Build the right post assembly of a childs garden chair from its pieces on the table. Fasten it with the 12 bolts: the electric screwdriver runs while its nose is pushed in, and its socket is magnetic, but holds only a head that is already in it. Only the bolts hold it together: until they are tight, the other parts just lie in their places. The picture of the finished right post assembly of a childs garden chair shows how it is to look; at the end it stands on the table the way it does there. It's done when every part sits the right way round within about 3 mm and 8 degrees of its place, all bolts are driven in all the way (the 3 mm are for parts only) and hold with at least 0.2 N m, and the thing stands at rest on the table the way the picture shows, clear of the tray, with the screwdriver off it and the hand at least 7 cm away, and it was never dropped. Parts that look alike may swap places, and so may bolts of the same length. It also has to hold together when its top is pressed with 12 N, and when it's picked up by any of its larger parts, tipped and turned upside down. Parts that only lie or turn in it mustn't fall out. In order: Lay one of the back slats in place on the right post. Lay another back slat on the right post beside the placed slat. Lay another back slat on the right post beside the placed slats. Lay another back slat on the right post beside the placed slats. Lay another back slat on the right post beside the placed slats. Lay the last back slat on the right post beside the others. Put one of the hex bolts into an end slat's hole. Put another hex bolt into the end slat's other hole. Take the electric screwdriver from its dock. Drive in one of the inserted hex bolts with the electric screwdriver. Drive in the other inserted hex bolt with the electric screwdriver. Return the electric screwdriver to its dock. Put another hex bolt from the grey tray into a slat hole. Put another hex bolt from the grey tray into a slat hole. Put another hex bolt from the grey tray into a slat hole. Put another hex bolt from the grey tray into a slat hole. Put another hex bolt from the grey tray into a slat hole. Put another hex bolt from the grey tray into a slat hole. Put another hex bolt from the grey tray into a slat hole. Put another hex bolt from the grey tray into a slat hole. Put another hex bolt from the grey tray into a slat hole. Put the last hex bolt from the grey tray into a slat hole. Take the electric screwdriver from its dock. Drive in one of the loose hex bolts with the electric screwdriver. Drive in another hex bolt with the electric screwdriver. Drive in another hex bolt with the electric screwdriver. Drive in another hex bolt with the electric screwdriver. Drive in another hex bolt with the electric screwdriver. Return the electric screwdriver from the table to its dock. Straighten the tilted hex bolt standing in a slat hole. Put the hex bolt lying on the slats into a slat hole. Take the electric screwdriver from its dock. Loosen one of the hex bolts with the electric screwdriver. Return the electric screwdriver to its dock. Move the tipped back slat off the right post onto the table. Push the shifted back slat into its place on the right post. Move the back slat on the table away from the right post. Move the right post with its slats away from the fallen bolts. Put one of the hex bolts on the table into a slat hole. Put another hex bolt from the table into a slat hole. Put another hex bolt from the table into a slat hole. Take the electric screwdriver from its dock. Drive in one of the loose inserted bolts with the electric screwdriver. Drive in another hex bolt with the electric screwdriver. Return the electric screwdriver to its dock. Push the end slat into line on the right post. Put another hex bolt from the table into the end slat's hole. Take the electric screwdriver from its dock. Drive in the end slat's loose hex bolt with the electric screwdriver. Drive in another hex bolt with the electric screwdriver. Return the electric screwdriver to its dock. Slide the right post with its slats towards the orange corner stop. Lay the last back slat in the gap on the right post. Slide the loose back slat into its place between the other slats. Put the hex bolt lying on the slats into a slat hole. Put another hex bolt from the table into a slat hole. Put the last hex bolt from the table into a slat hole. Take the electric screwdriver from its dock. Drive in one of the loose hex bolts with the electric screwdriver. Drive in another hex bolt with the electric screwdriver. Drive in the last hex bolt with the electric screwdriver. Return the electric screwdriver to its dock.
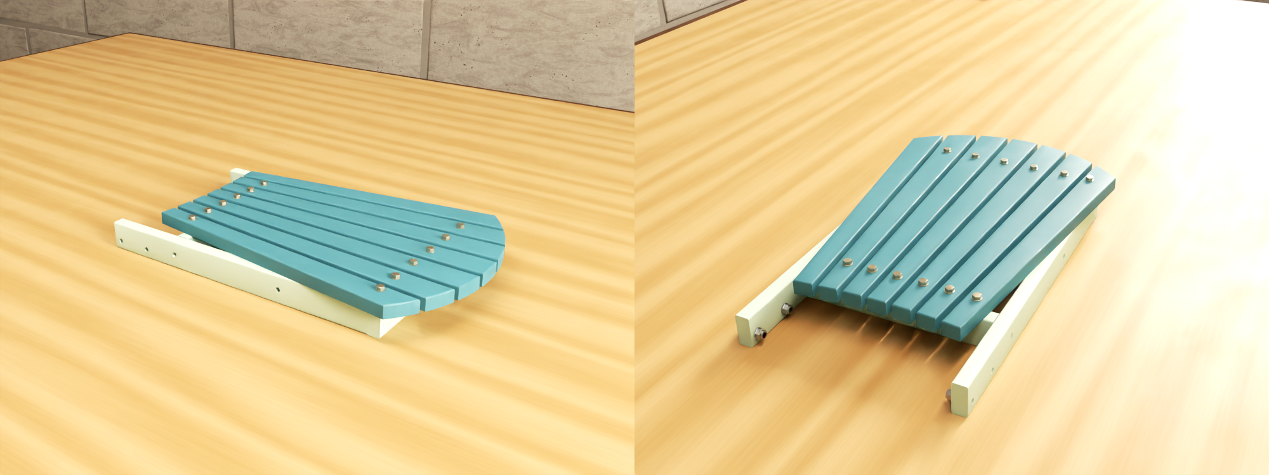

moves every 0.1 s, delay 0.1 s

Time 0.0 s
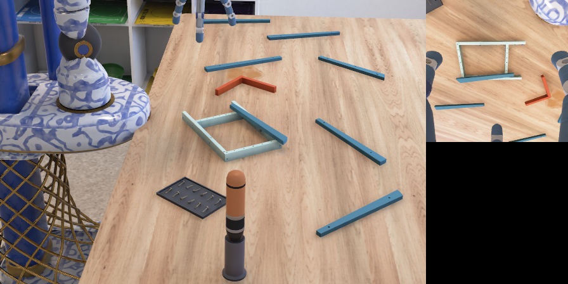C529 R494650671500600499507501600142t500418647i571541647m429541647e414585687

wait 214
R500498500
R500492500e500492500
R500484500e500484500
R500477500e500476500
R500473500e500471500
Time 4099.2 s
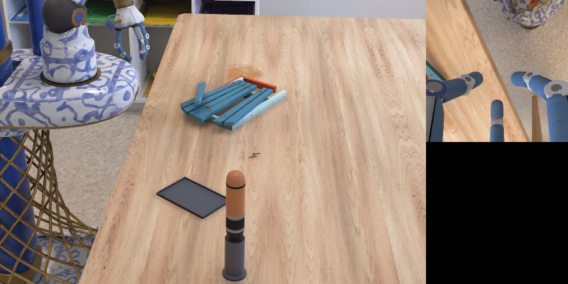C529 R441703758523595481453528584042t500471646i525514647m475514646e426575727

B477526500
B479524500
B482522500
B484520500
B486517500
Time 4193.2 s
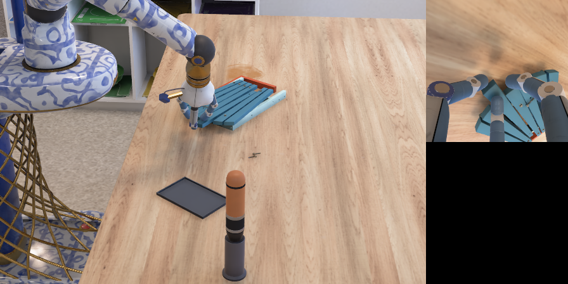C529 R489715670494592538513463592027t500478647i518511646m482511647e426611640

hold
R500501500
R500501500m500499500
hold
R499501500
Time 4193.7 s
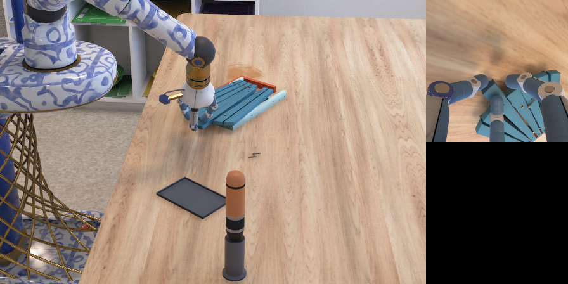C529 R489716670494592538513463592027t500478647i518511646m481511647e426612640

hold
R500500500
hold
hold
hold
Rm499500500
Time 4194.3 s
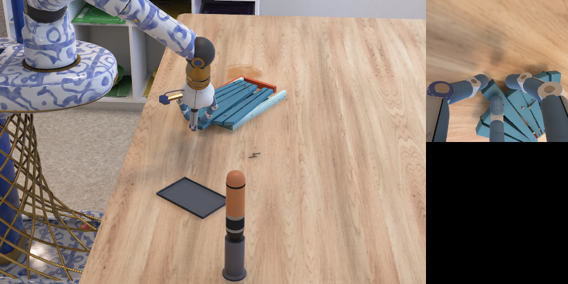C529 R489716670494592538513463592027t500478647i518511646m482510647e426612640

hold
hold
Rm499501500
hold
hold
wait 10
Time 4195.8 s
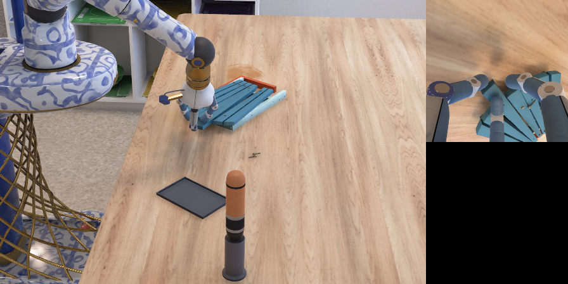C529 R489716670494592538513463592027t500478647i518511646m481511646e426612640

hold
Rm500500501
hold
hold
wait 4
Rm500500499
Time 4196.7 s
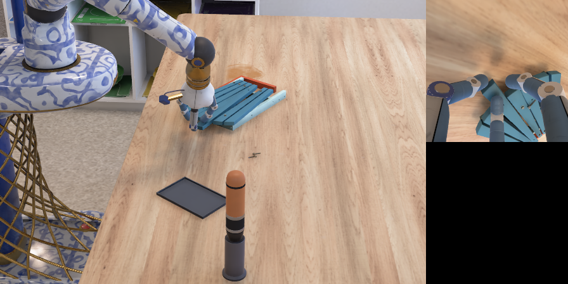C529 R489716670494592538513463592027t500478647i518511646m481511647e426612640

hold
hold
hold
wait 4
Rm500499501
hold
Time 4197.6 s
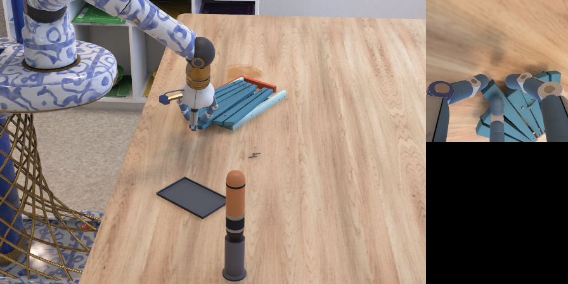C529 R489716670494592538513463592027t500478647i518511646m482511646e426612640

hold
hold
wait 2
Rm499500500
hold
hold
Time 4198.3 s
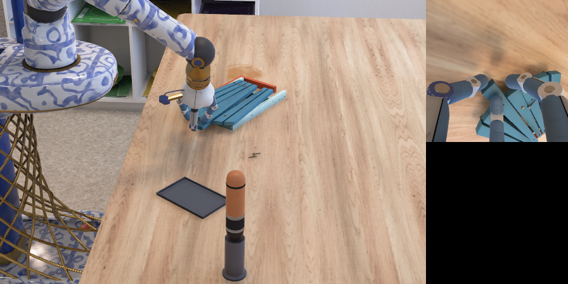C529 R489716670494592538513463592027t500478647i518511646m481510647e426612640

hold
Rm500500499
Rm500501499
hold
hold
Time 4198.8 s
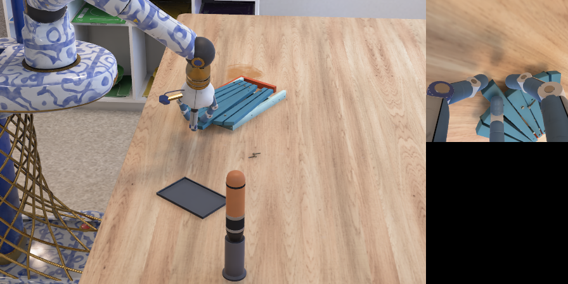C529 R489716670494592538513463592027t500478647i518511646m482511646e426612640

hold
Rm499500501
hold
hold
hold
hold
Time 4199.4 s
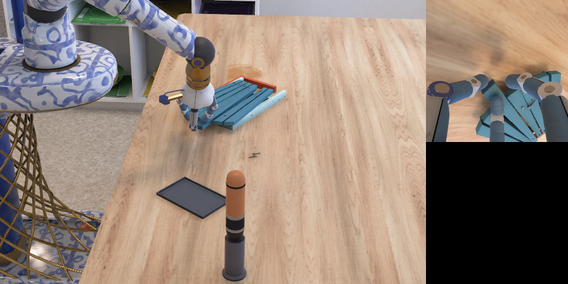C529 R489716670494592538513463592027t500478647i518511646m481511647e426612640

hold
hold
hold
hold
Rm500499500
hold
hold
hold
hold
Rm500500501
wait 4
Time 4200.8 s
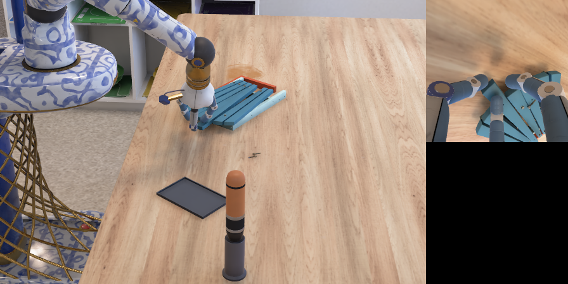C529 R489716670494592538513463592027t500478647i518511646m482510647e426612640

Rm499500500
hold
Rm499500499
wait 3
R501500501
R502500502
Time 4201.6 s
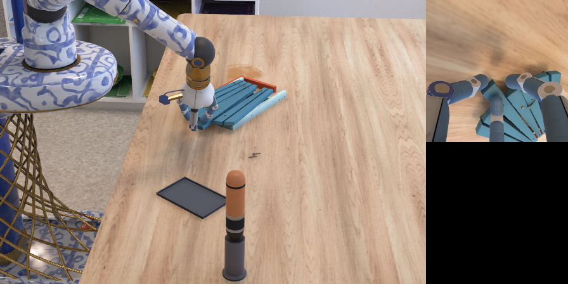C529 R489716671494592538513463592027t500478647i518511646m481511646e427612640

R503500503
R503500504
R503499504m500500501
R503499504
R503500503
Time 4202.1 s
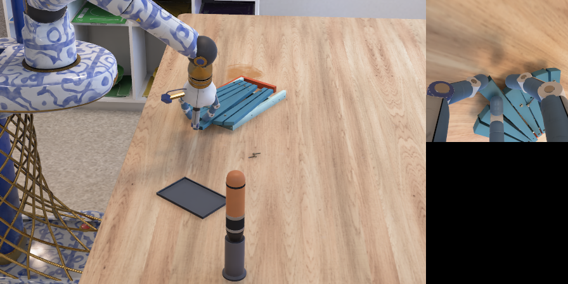C529 R490716672494592538513463592027t500478647i518511646m481510647e428612641

R503500503m500501500
R503500503
R504499504
R504499504
R503499504
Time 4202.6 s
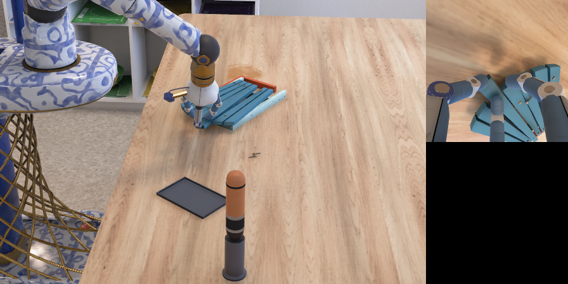C529 R492716674494592538513463592027t500478647i518511646m481511647e429612641

R503500504
R503500504t500501500m500499500
R503500503
hold
hold
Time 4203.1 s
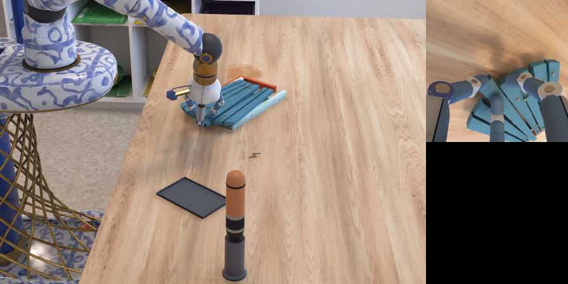C529 R493716676494592538513463592027t500479647i518511646m482511647e431612642

hold
hold
hold
hold
Rm499499500
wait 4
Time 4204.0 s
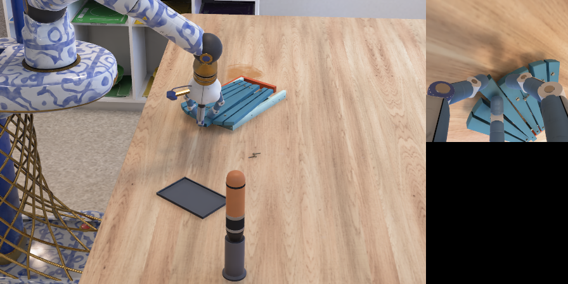C529 R493716676494592538513463592027t500479647i518511646m482511646e431612642

R501499501
Rt500500499
R500499500
hold
R500499500
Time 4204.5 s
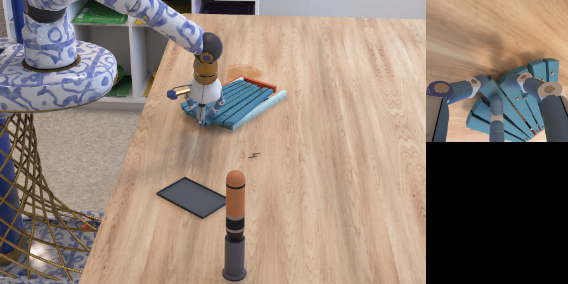C529 R493715676494592538513463592027t500479646i518511646m481511646e431612642

R500498500t500500501
R499498499
R498497498
R498497498m500501500
R499495498
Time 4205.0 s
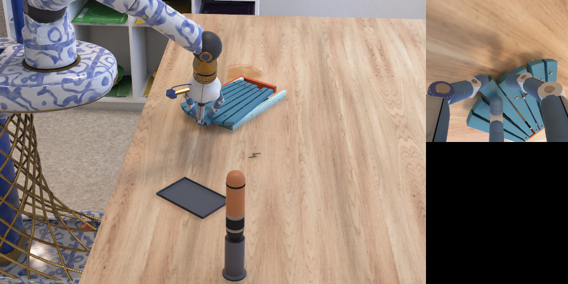C529 R493714675494592538513463592027t500479647i518511646m481510646e430611642

R499492498
R499489499
R499487500
R500489500
R500493500
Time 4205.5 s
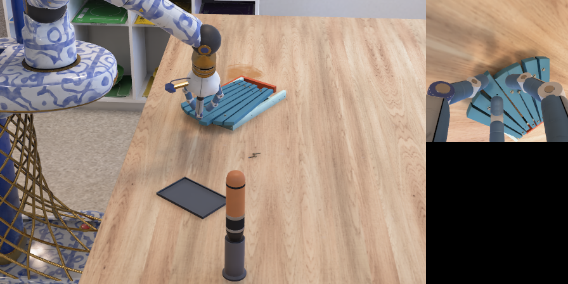C529 R492709675494592538513463592027t500479647i518511646m481511646e428608643

hold
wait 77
Rt500498500i502501500m499501500
R500500502499501498500t500492500i507504500m494504500
R500500504498501497500t500487500i511506500m489506500
R499500506497500496500
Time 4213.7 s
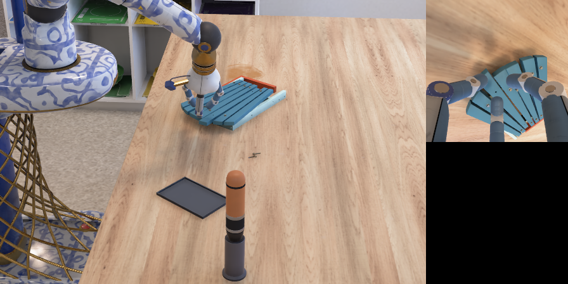C529 R493708675495593538513463592036t500474647i522513646m478513646e427606643

R499501506497500496500t500499500i502501500m498501500
R500502506497500496500t500498500i503502500m497502500
R500502506497500497500t500492500i507504500m493504500
R500501506497500497500t500489500i509506500m491505500
R500503505498500497500m493504500
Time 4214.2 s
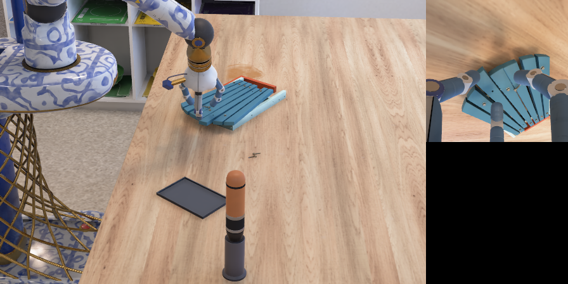C529 R492709678501594533511467594054t500465647i530517647m470517647e426603645

R500504503
R501505502
R501505502i501500500
R500506502
R500506502
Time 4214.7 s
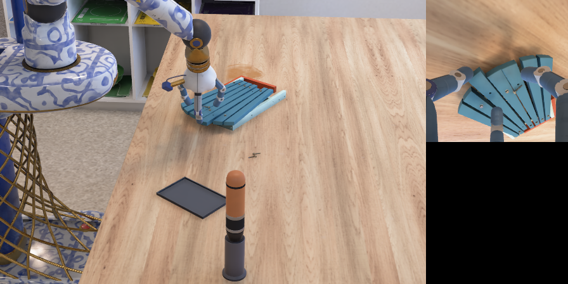C529 R493711680504595532510468594069t500457647i537522646m463521647e427603646

R501506501
R501505501
R500504500
R501502501
hold
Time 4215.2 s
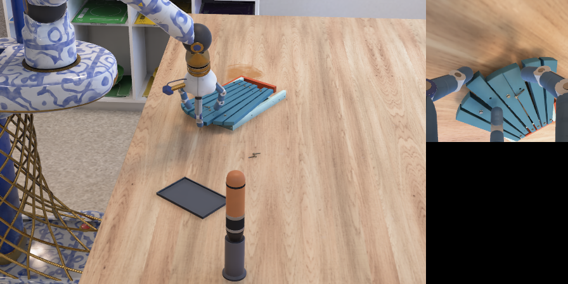C529 R493714681504595532510468594069t500457647i537521646m463521647e429604645

R502500502
hold
R502500502
R503500502
R503500503
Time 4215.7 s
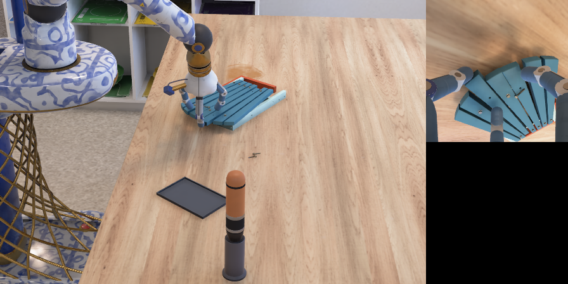C529 R494715681504595532510468594069t500457647i537521646m463521647e430605646

R503500503
R503499503
R503499504
R503500504
R504500504
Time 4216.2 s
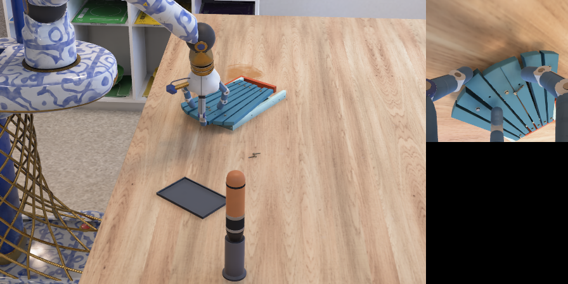C529 R495714683504595532510468594070t500457647i537521646m463521647e431605647

R503500503
R502500503
R502500502
hold
hold
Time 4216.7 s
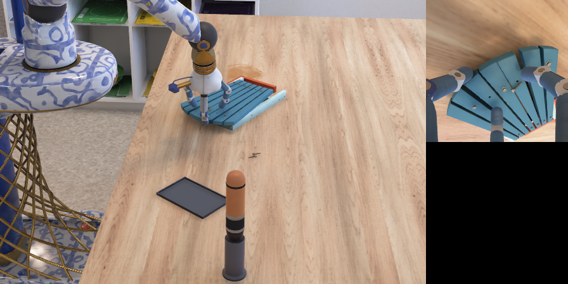C529 R497715685504595532510468594070t500457647i537521646m463521647e433605648

hold
hold
hold
hold
hold
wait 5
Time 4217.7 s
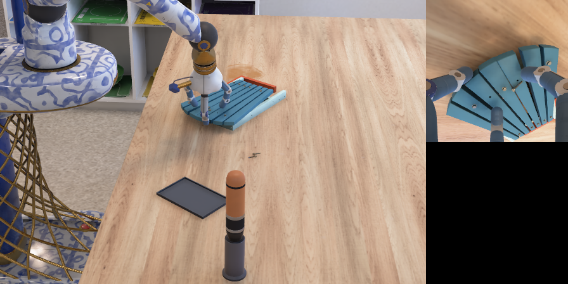C529 R497715685504595532510468594070t500457647i537521646m463521647e433605648

hold
hold
hold
hold
hold
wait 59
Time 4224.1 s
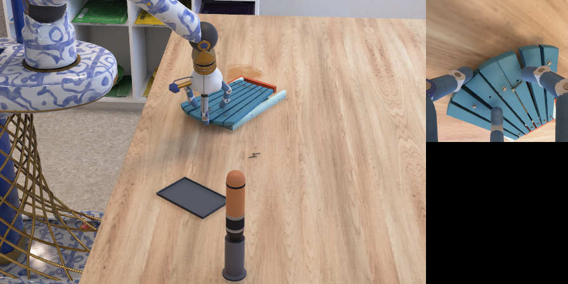C529 R497715685504595532510468594070t500457647i537521646m463521647e433605648

hold
hold
hold
hold
hold
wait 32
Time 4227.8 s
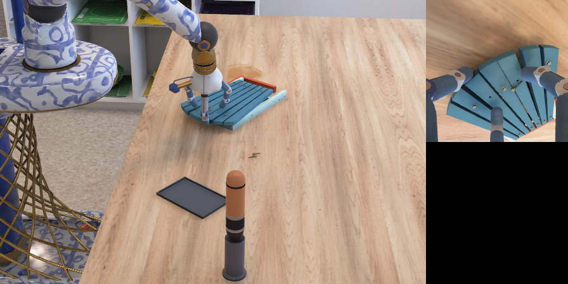C529 R497715685504595532510468594070t500457647i537521646m463521647e433605648

hold
hold
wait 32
R501500500
R501500501
R501500501e500503498
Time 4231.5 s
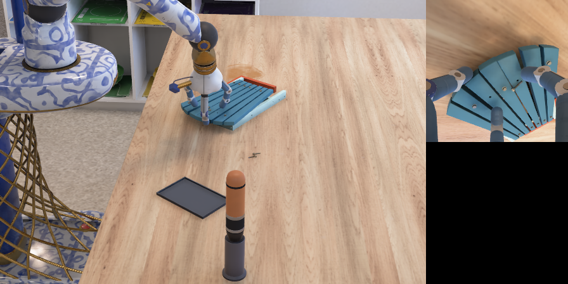C529 R497715685504595532510468594070t500457647i537521646m463521647e433605648

R501500501
hold
hold
hold
hold
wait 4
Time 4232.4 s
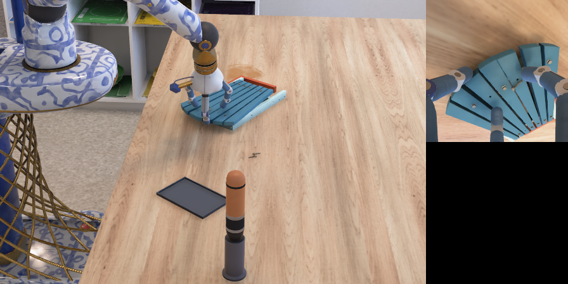C529 R497715685504595532510468594070t500457647i537521646m463521647e433606647

hold
hold
hold
hold
hold
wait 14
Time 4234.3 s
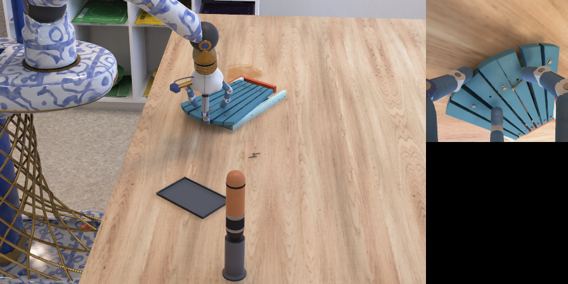C529 R497715685504595532510468594070t500457647i537521646m463521647e433606647

hold
hold
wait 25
R501499500
R501499501
R501500501
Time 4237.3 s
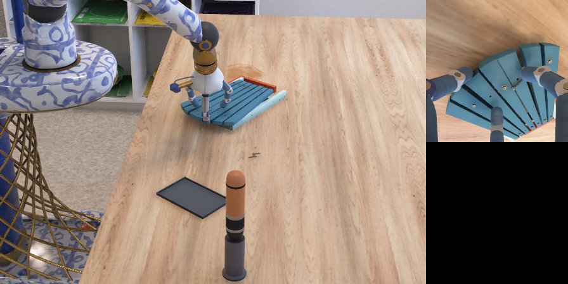C529 R497714685504595532510468594070t500457647i537521646m463521647e433606647

R501500501
hold
hold
hold
hold
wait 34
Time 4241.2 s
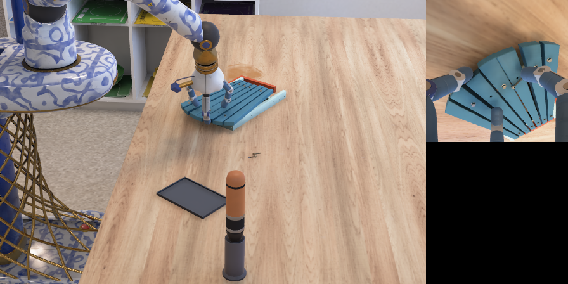C529 R498715685504595532510468594070t500457647i537521646m463521647e433606647

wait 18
R501500500
hold
R501500500
R501499500
hold
hold
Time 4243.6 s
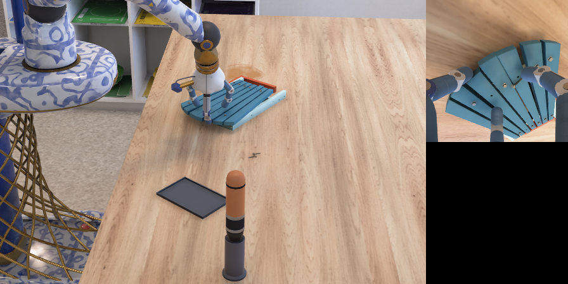C529 R498714685504595532510468594070t500457647i537521646m463521647e433606647

hold
hold
hold
hold
hold
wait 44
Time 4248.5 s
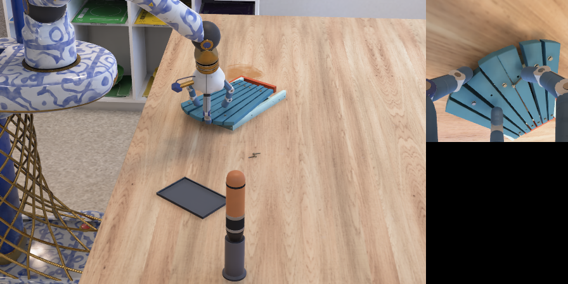C529 R498714685504595532510468594070t500457647i537521646m463521647e433606647

hold
hold
R500500501
hold
R501500501
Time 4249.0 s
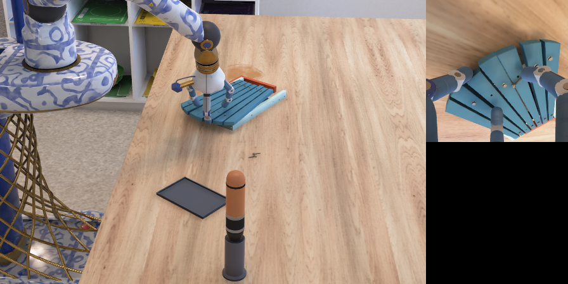C529 R498714686504595532510468594070t500457647i537521646m463521647e433606648

hold
R502500501
hold
hold
hold
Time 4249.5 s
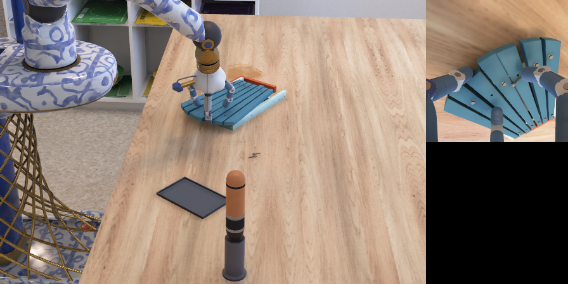C529 R499715686504595532510468594070t500457647i537521646m463521647e434606648

hold
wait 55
R499495498
R497489496
R497481498
R500475501500499501500
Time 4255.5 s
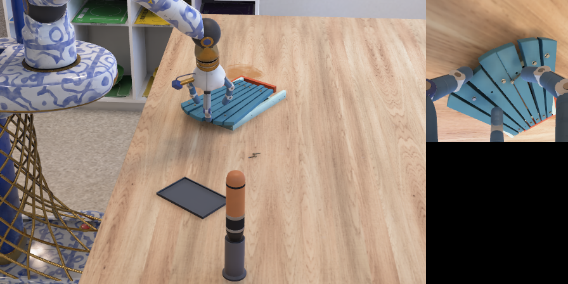C529 R498710685504595532510468594070t500457647i537521646m463521647e432604648

R508479508497497501500
R514488515494494501500
R518495520492493502500
R519498521491493502500
R520498521491492502500
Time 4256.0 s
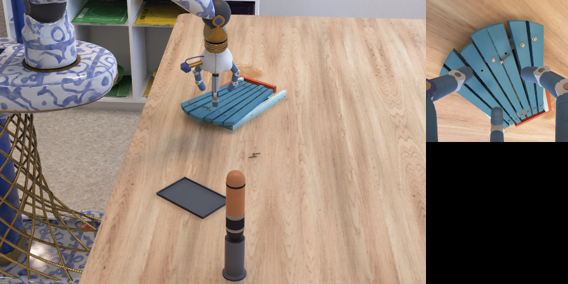C529 R504704691500597523503477597070t500457647i537521646m463521647e436600655

R520498521491492503500
R519498521491492503500
R518499521492493502500
R518499521492492502500
R518499520492492503500
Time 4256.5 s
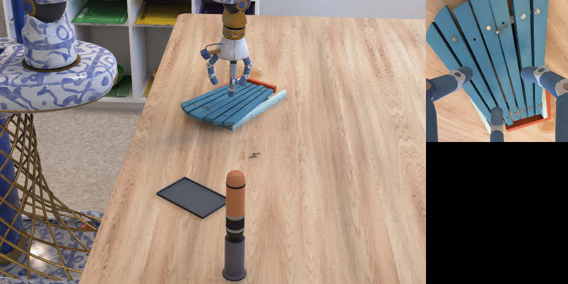C529 R513704703493600506488493599070t500457647i537521646m463521647e452602672

R519499521492492504500
R519500521492492504500
R519500520492492503500
R519499521492492504500
R519499520492492504500
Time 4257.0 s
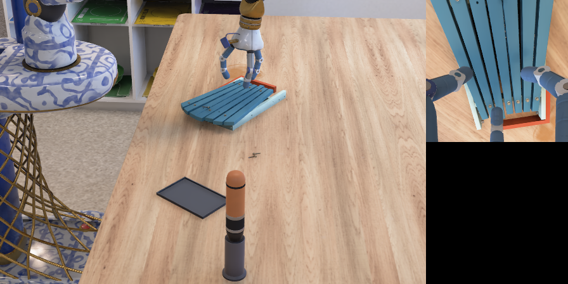C529 R522703713487599492475504597070t500457647i537521646m463521647e461608685

R519500521492492504500
R518500520492493504500
R518499520492493505500
R517503519493493504500
R515508517494494503500
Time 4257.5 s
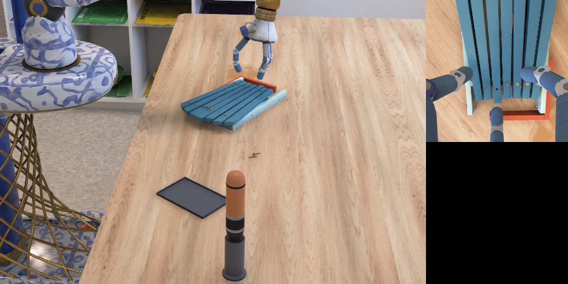C529 R531703724481595477461515591070t500457647i537521646m463521647e469622704

R509512511
R504514505
R501509500500500500500
R500503500
hold
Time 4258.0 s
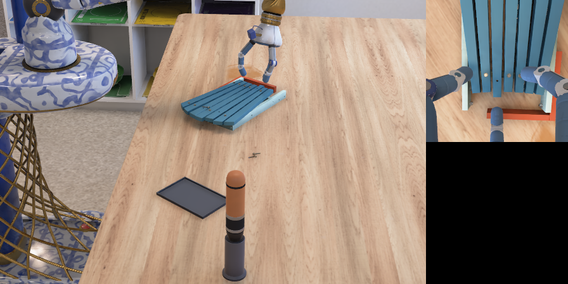C529 R534708728480594472458517589070t500457647i537521646m463521647e472634716

hold
hold
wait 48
R500502500
R500504500
R500505500
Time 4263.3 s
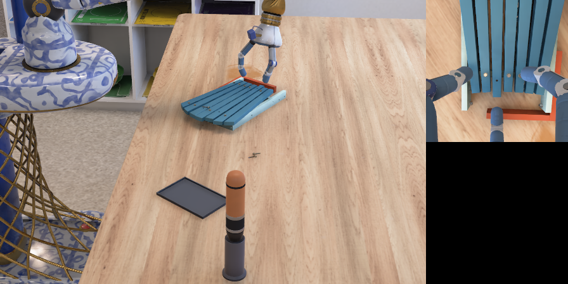C529 R534709728480594472458517589070t500457647i537521646m463521647e472634716

R499506499
R499506499
R500506500
R500506500
R500505500
